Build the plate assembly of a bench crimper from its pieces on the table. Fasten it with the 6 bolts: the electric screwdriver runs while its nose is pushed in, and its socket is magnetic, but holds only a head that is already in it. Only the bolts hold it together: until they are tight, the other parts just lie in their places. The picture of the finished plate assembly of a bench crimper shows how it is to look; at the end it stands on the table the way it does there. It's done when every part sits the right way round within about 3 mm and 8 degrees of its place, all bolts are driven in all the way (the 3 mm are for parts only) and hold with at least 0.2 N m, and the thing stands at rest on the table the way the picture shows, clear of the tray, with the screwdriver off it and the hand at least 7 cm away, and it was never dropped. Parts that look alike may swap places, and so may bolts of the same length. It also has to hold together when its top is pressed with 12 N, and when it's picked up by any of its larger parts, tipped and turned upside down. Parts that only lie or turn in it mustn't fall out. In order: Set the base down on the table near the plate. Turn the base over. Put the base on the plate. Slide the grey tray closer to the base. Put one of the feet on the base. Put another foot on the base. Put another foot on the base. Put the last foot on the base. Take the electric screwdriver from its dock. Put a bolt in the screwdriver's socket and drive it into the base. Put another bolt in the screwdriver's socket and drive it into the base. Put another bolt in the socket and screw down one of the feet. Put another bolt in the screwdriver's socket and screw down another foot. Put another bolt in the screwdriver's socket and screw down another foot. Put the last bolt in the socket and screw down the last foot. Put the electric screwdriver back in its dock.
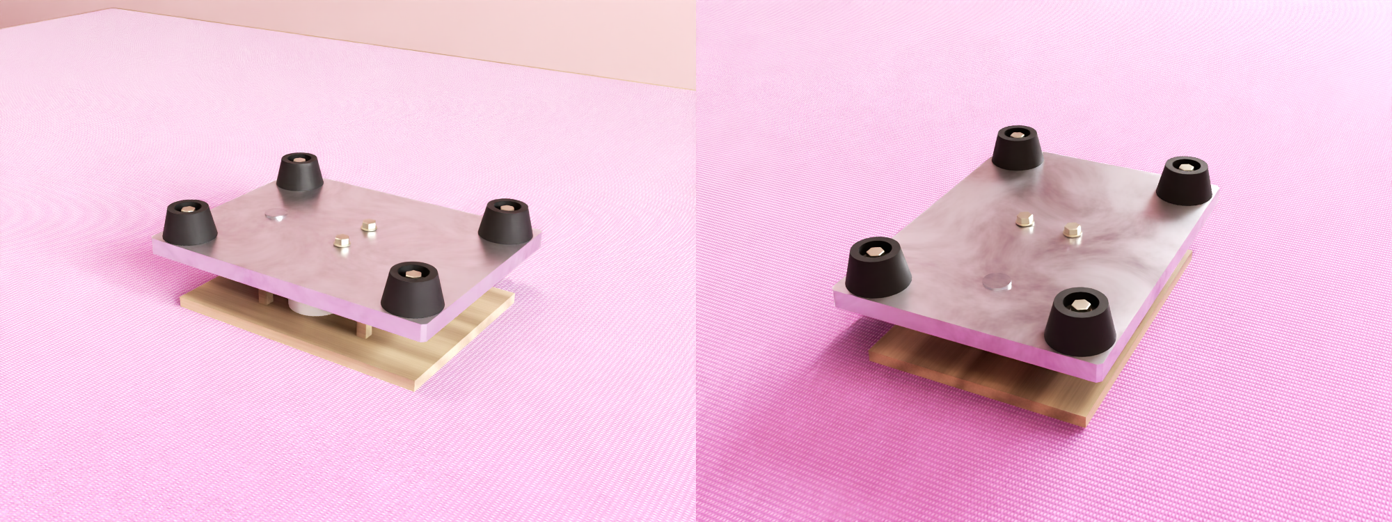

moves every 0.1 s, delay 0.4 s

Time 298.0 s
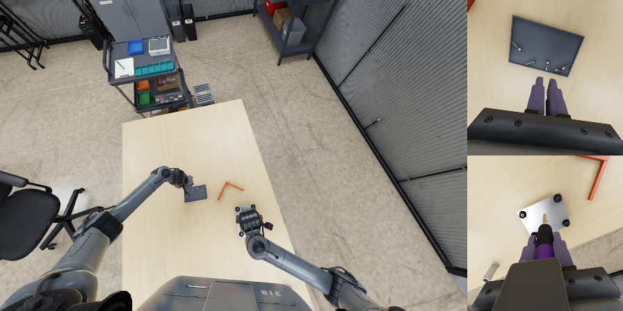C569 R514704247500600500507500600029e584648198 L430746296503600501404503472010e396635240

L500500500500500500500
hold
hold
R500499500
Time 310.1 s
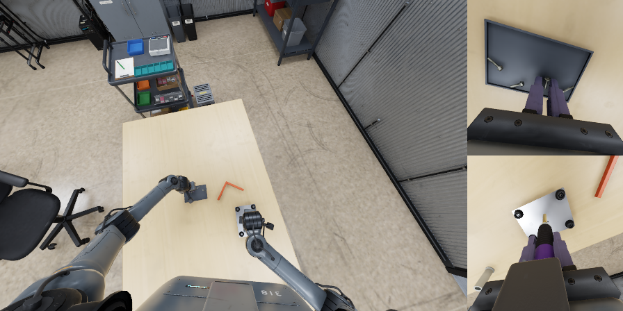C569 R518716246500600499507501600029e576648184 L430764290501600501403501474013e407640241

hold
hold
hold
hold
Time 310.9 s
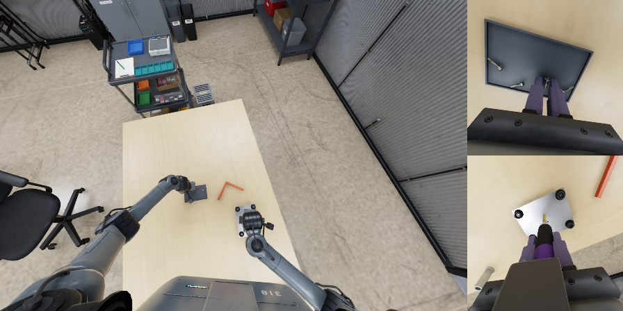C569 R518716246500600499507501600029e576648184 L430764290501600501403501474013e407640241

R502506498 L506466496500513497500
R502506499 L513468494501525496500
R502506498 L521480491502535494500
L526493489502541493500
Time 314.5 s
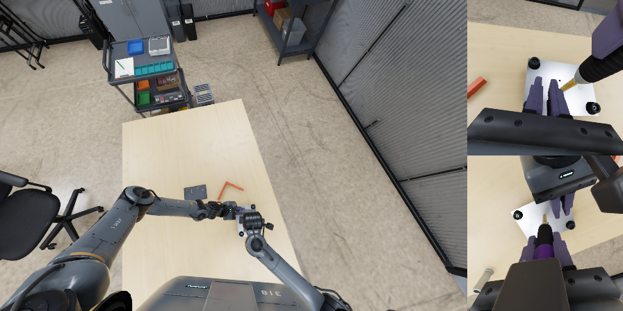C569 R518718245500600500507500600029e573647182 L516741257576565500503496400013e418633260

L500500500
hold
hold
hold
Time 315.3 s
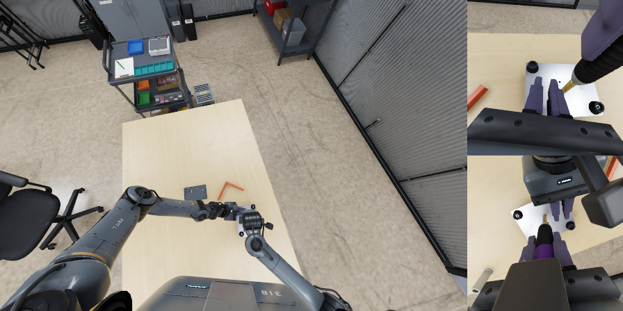C569 R518719246500600500506500600029e573648182 L517741257577564500499500400013e420634260

hold
hold
hold
hold
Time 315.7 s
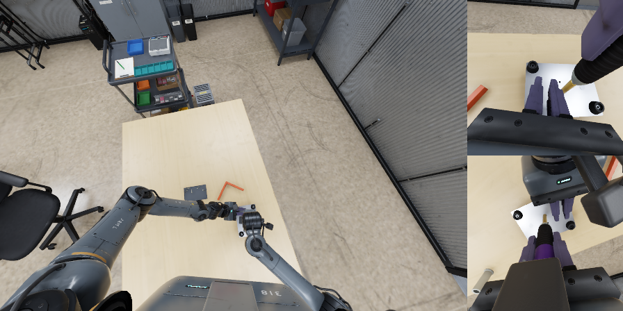C569 R518719246500600499507501600029e573648182 L517741257577564500499500400013e420634260

hold
hold
hold
hold
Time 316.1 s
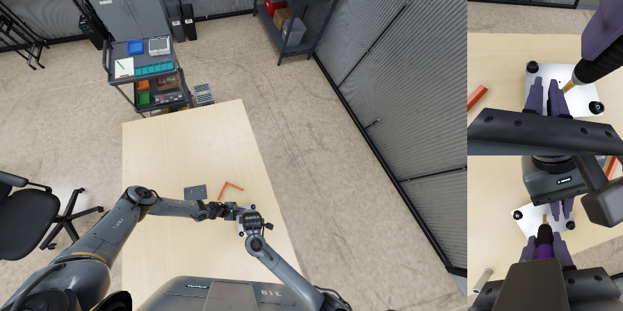C569 R518719246500600499507501600029e573647182 L517741257577564500499500400013e420634260

hold
hold
L504506500
L510514500
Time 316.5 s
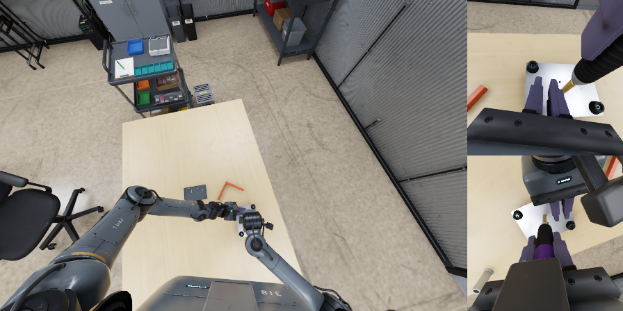C569 R518719246500600499507501600029e573647182 L517741257577564500499500400013e420634260

L513517499
L511515499
L506512500
L502509500
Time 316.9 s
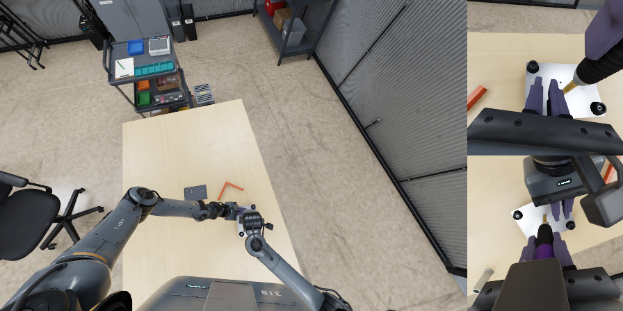C569 R518719246500600499507501600029e573648182 L518743257577564500499500400013e421634260

L499507500
L499506500
R501502499 L500504500
R500498499 L500503499
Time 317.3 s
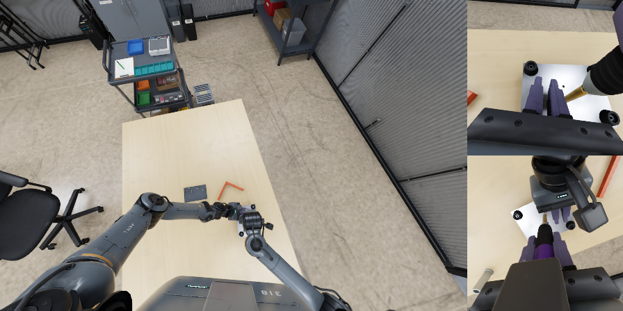C569 R518719246500600499507501600029e573647182 L522749257577564500499500400013e429638255

R499492500
R499486500
R500480500
R501477501e518499520
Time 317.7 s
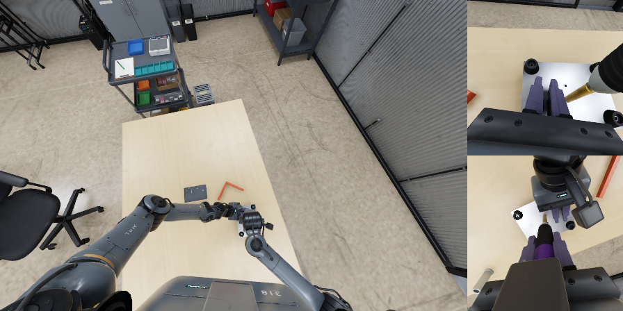C569 R518718246500600499507501600029e573648182 L523750257577564500499501400013e431640254

R501481500 L495496499
R500489500 L489485499500500501496
R499493500 L483477502495496501500
R499493501 L479479505487489503500
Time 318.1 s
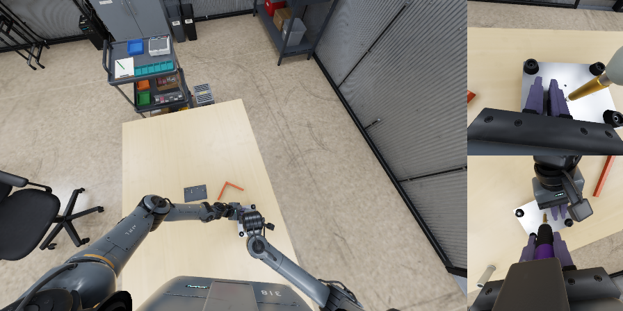C569 R517712246500600499507500600029e579648188 L523750257577564500500501400013e430640254

R500493500 L477487507479481505506
R501493499 L476495509473475507500
R501492500 L474501511470472507500
R501491500e506499510 L475502513470470507500
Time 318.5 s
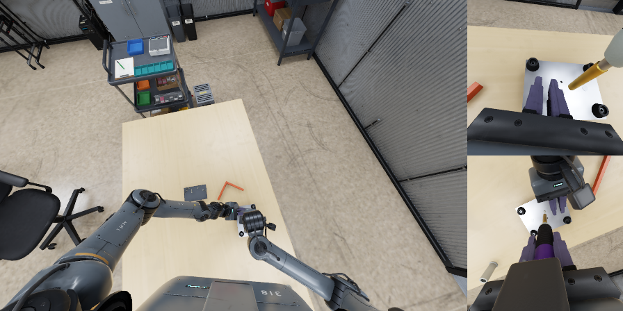C569 R517707246500600499507501600029e584647193 L517743257576565500505495400009e423636258

R500490500 L475502513471468508500
R500489500 L475502513472467508500
R500489500 L475502512473467508500
R500489501 L475502511474467508500
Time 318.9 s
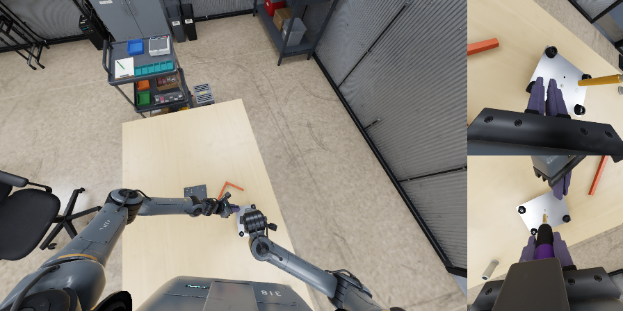C569 R518703246500600499507501600029e586647196 L506742262569572500543458420009e411632258

R500489501 L475502511475466508500
R500489501 L475502512476464508500
R500490501500500501500 L475502512477464508500
R500490503500500502500 L474502511478463508500
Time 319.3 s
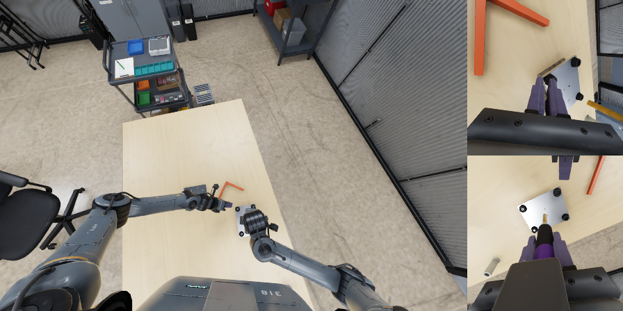C569 R518699246500600499507501600029e589646201 L494743268560580499577442474009e403631255

R501491505499500504500 L475502511480462508500
R503492506499500504500 L476501510481462508500e493500494
R503494505499500504500 L475501511481462508500
R504496508499500505500 L475501512482461507500
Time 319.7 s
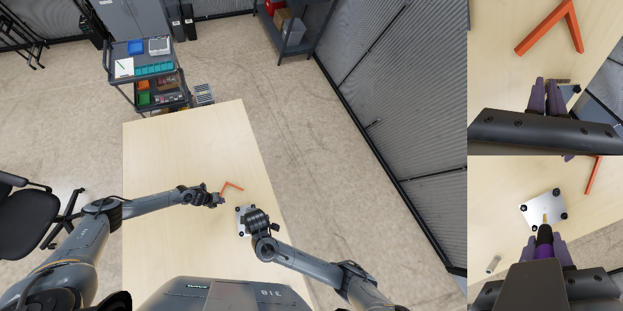C569 R518694246499600499507501600029e591645203 L483744273550586499580454538009e398631251

R504497508499500505500 L475501511484460507500
R503498506499500505500 L474502509485460508500
R503498507499500505500 L475502512486460508500
R504498507499500505500 L475502513487459508500
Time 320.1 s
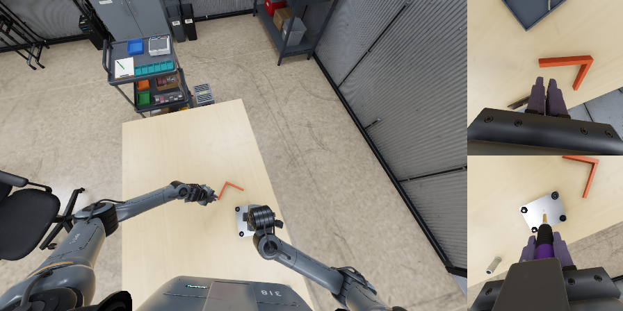C569 R519691249493600498507503600029e589646199 L471744278541591499545481587009e395631247

R504498507499500504500 L475502512488459508500
R503498506499500504500 L475501511490459507500
R503497506499500504500e489502497 L474501512491458507500
R502497505500500504500 L474501512492458508500
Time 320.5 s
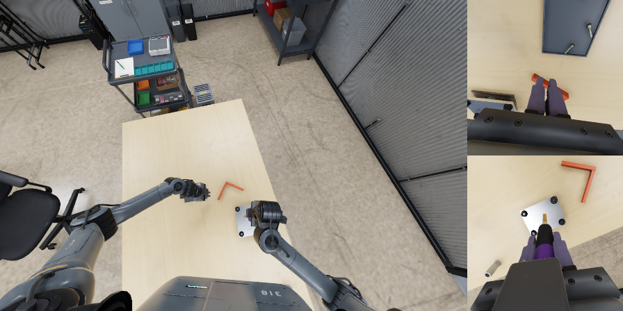C569 R520690252484599496506505600029e582647191 L460745283530595500486505599009e393632243

R502498506500500503500 L476501512493458508500e504503497
R502499504499500503500 L475501510494458507500
R502498504 L474501511496458507500
R502498502500501502500 L475501510497458508500
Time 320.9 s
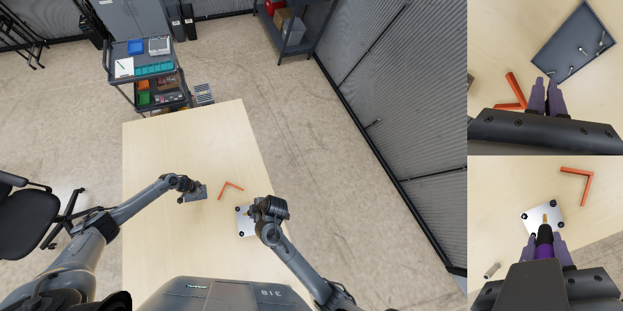C569 R522689255478597494506507600029e576648188 L448745287519598500429514569009e394634240

R502498502500500502500 L479500509498463507500
R501499502499500502500 L483500508499472505500
R500500503 L489500505500483503500
L496500502
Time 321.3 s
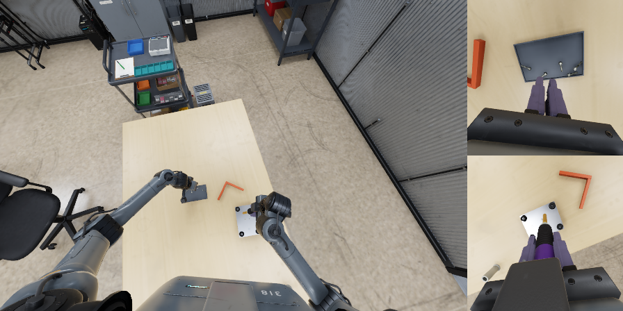C569 R522689256474596494506508600029e572649187 L437746292508600501401508511009e396636238

R501499500 L499500500500499501500
hold
hold
hold
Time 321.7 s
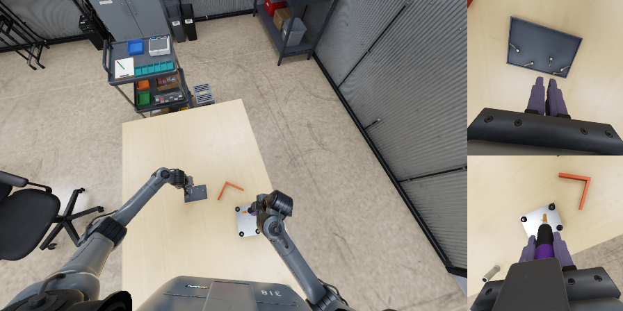C569 R523689257472596493506509599029e570649186 L430746294501600501403501474009e398638236

hold
hold
hold
hold
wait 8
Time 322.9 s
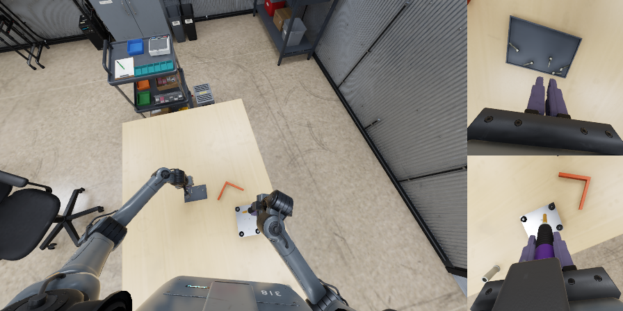C569 R523689257472596493506509599029e570649186 L430746294501600501403501474009e398638236

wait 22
L500500500500500500503
L500509497500503500500
L499522492500507500500
L499531490500508500500
L500532493501505500500
L500525497501503500500
L499516499
L499509501
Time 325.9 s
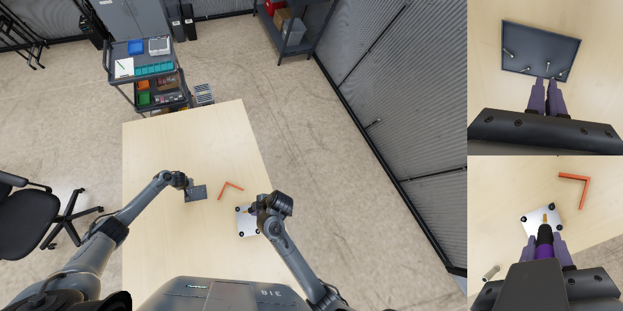C569 R523689257472596493506509599029e570649186 L430752292501600500402501481010e400638236

L500506500
L500506499
L500506499500499499488
L499506499
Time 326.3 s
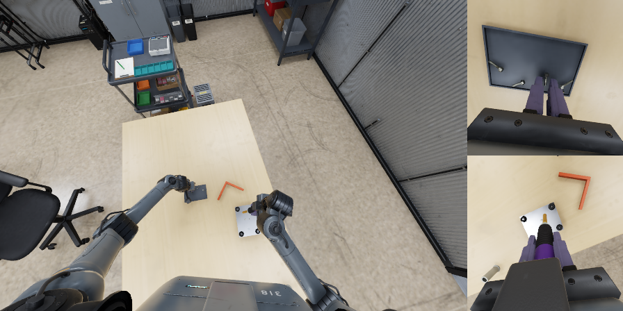C569 R523689257472596493506509599029e570649186 L430762291501600501401501485012e405640239

L500501501500500500500
hold
hold
hold
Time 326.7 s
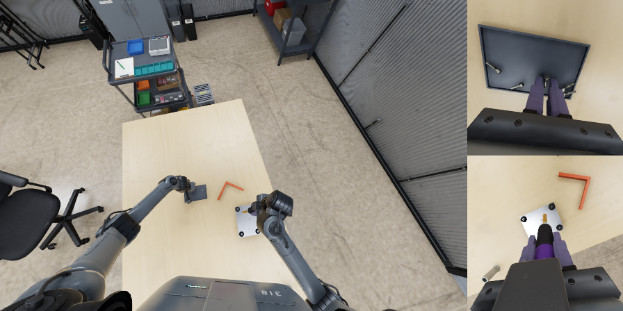C569 R523689257472596493506509599029e570649186 L430764291501600501401501484012e407641239

R500499500
hold
hold
hold
hold
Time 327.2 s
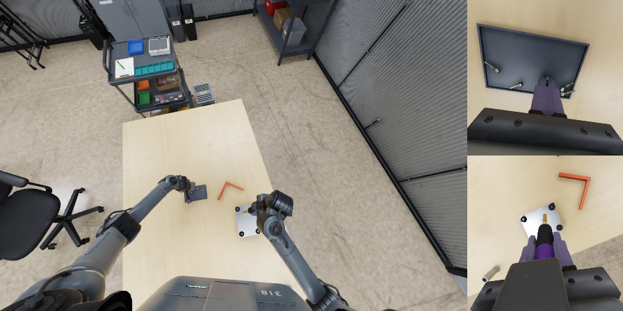C569 R523689257472596493506509599029e570649186 L430764291501600501401501485002e407641240

R501498500 L502494500
R501495500 L502480500
R499493500 L502467498500504499500e472491490
R497493500 L503459496500511497500
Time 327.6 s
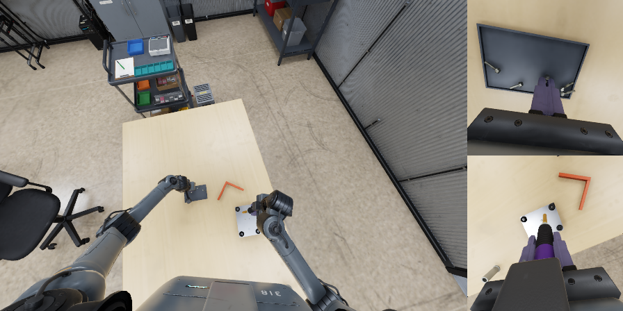C569 R523689257472596493506509599029e570649186 L430764291501600501401501485002e407641240

R495493499 L508461492501522495500
R492495497 L513470487503534492500
R489498496 L516481484505541491500
R487498496 L516490483507543491500
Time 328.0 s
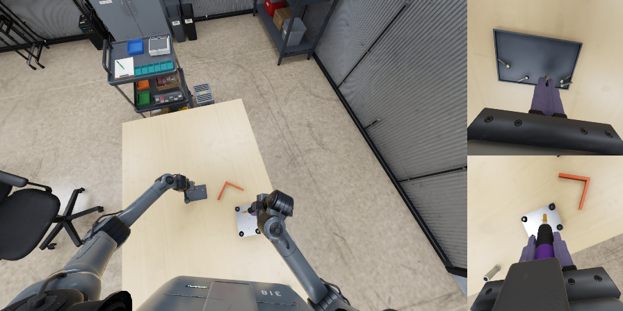C569 R523687257472596493506509599029e571649187 L431753290502600501401502489003e400639237

R487498496 L517496484509543491500
R487498496e500500504 L517498485511543491500
R487498497 L516498486513542491500
R487498497 L516498486514542492500
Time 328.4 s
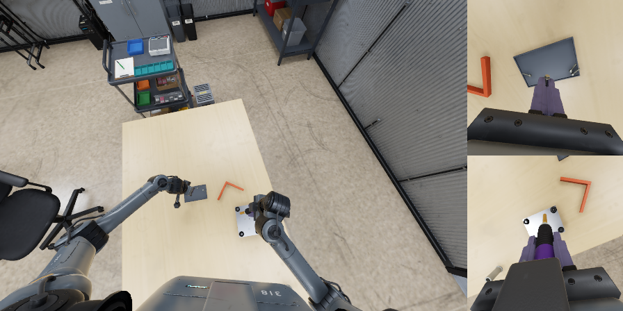C569 R519685256472596493506509599029e572649188 L436741285514599504410512541003e388632233

R487498496500500501500 L516498486516541493500
R487498496 L516498486518540493500
R487498495 L515498486519540493500
R487498496 L515498485521539493500
